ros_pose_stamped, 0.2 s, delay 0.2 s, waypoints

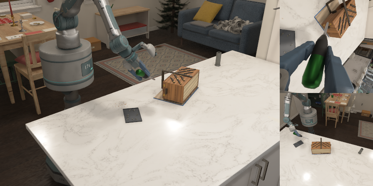R 637 -162 1011, 46 43 -78, 78 24 59, 36. Base. Camera 1124 -1556 1674, -31 83 -47, 94 35 -1
pose: {position: {x: 0.6373, y: -0.1622, z: 1.0113}, orientation: {x: 0.526, y: 0.783, z: 0.325, w: 0.073}}
gripper: {position: 0.0356}
base: {forward: 0.0000, left: 0.0000, turn_left: 0.000}

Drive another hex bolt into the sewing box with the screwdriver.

pose: {position: {x: 0.7027, y: -0.0830, z: 1.0525}, orientation: {x: 0.324, y: 0.889, z: 0.298, w: 0.124}}
gripper: {position: 0.0000}
base: {forward: -0.0003, left: -0.0005, turn_left: 0.000}
